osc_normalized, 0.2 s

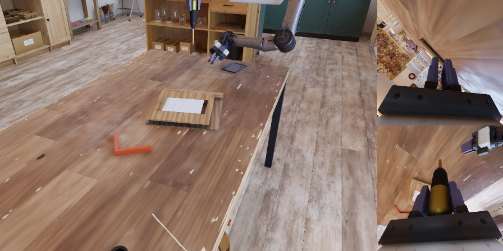R 425 -244 378, 0 0 -100, -73 68 0, 36. L 338 -160 82, 78 -32 -53, -12 77 -63, 11. Base. Camera 1952 327 650, -80 -31 -51, -36 93 0

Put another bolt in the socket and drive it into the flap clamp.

[0.000, 0.000, 0.000, 0.000, 0.000, 0.000, 0.99, -0.160, 0.124, -0.038, -0.184, 0.335, 0.259, 0.84, 0.000, 0.000, 0.000]
